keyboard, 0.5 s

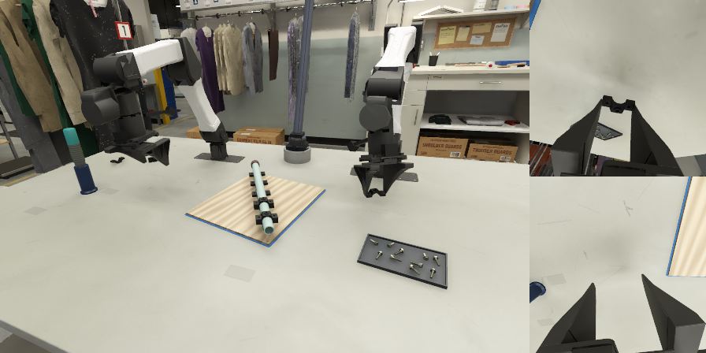R -316 267 739, 3 100 6, 94 0 -35, 75. L 264 335 644, 4 94 -33, 100 -1 8, 48. Camera 381, -2 41 91, 100 4 0

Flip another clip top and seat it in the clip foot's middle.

L> a91 r32 s26 i1 q1 x3
